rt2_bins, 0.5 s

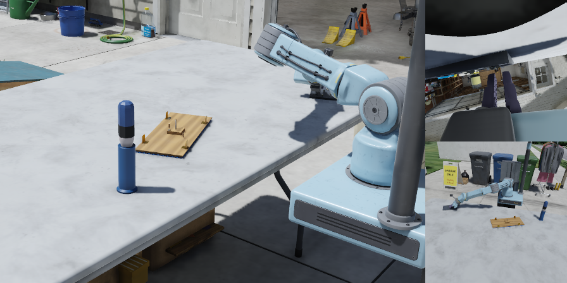R 532 -574 29, 25 -79 -57, 95 30 0, 11. Base. Camera -467 1405 680, 55 -75 -37, -80 -60 4

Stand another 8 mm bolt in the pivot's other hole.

0 129 124 123 128 128 136 216 128 128 128
